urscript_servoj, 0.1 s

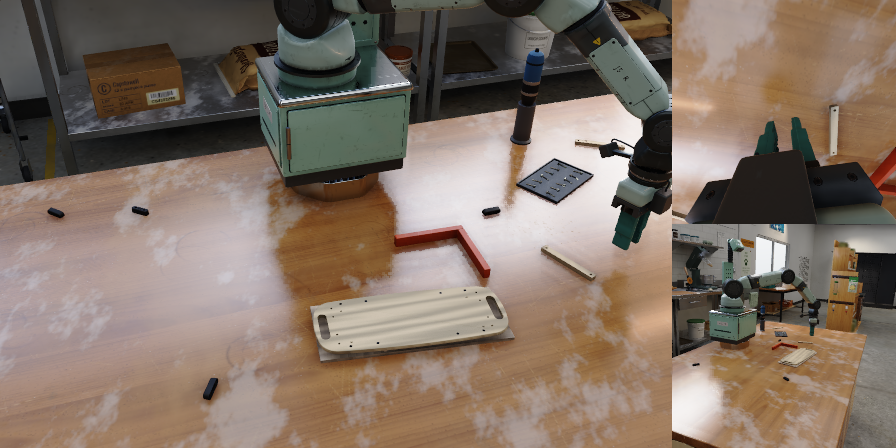R joints -43 70 8 65 -12 47 32, 421 412 811, 1 -3 -100, 37 -93 3, 22. Camera 1178 -361 1541, -77 24 -59, 30 95 0
servoj([-0.7488, 1.2136, 0.1378, 1.1344, -0.2076, 0.8210, 0.5639])
rq_move(194)

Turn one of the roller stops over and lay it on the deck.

servoj([-0.7366, 1.2221, 0.1467, 1.1369, -0.1984, 0.7989, 0.5608])
